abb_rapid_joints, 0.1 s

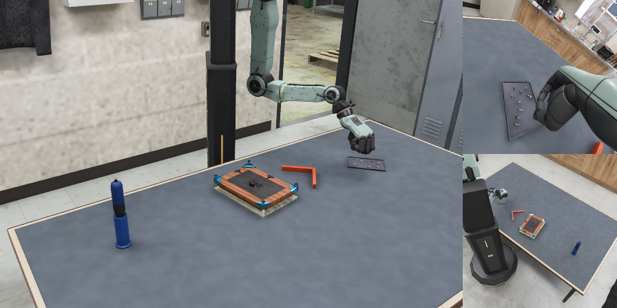R joints 38 -9 108 -13 -59 23, 431 -295 54, 9 -4 -99, 53 -84 9, 0, tips 22 47 128, 25 63 131, 8 52 84, -14 49 75. Torso joints 708. Base. Camera -209 -1847 836, 7 89 -44, 100 -7 1
MoveAbsJ [37.7,-9.4,108.3,-12.6,-58.8,23.4], vmax, fine, tool0;
g_MoveTo 0.0;
Set_thumb [22.2,47.1,128.5];
Set_index [25.1,62.5,130.9];
Set_middle [8.2,52.3,83.8];
Set_ring [-13.7,49.3,74.8];
Set_torso [708.3];
Set_base [0.0,0.0,0.0];

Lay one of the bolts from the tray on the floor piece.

MoveAbsJ [38.2,-9.8,109.0,-12.1,-58.7,22.9], vmax, fine, tool0;
Set_thumb [22.3,48.7,127.7];
Set_index [24.9,60.8,130.1];
Set_middle [8.1,52.4,83.9];
Set_ring [-13.7,49.3,74.2];
Set_base [-12.1,0.0,0.0];
